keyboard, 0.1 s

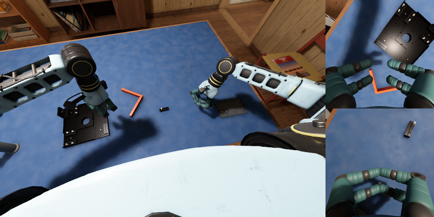R 172 556 297, -34 90 -27, -61 0 79, 0, tips 19 -6 109, 19 6 109, -19 4 108, -19 -5 108. L -242 453 215, -12 98 -17, -81 0 59, 26, tips 19 21 109, 19 -21 109, -19 -21 109, -19 21 109. Base. Camera 1362, 0 90 44, 100 0 0

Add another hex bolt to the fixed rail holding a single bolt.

R> a18 w1 k1 e4 j2
